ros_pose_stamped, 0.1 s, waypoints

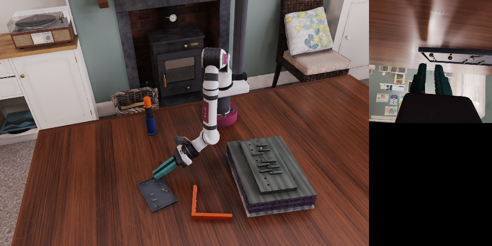R 322 -361 793, 4 -87 -50, 100 5 -1, 12. Camera 1127 -416 1604, -79 17 -59, 25 97 -5
pose: {position: {x: 0.3222, y: -0.3611, z: 0.7927}, orientation: {x: 0.595, y: 0.629, z: -0.347, w: 0.361}}
gripper: {position: 0.0121}

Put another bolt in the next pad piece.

pose: {position: {x: 0.3224, y: -0.3611, z: 0.7810}, orientation: {x: 0.595, y: 0.629, z: -0.346, w: 0.361}}
